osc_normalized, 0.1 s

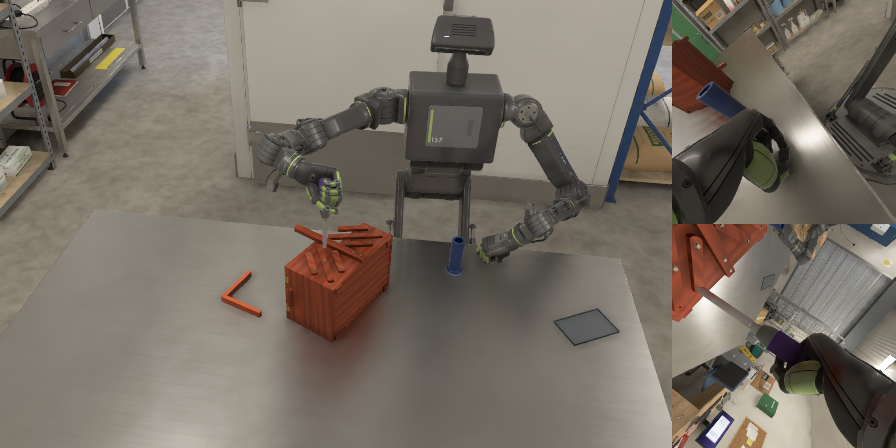R 670 -332 1164, 89 39 -24, -44 88 -19, 0, tips 35 62 103, 20 35 71, 5 35 70, -9 31 65, -21 38 54. L 334 130 754, -11 -3 -99, 9 99 -4, 0, tips 18 -40 105, 19 -53 107, 7 -45 63, -10 -42 56, -22 -42 51. Base. Camera 1958 -255 2090, -80 -4 -60, -7 100 1

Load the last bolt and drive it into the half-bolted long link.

[0.000, 0.000, 0.000, 0.000, 0.000, 0.000, 1.00, 0.000, 0.000, 0.000, 0.000, 0.000, 0.000, 0.007, 0.006, 0.005, 0.000, 0.000, 0.000, 0.000, 0.000, 0.000, -0.002, 0.002, 0.002, 0.000, 0.000, 0.000, 0.99, 0.000, 0.000, 0.000, 0.000, 0.000, 0.000, 0.000, 0.000, 0.000, 0.000, 0.000, 0.000, 0.000, 0.000, 0.000, 0.000, 0.000, 0.000]
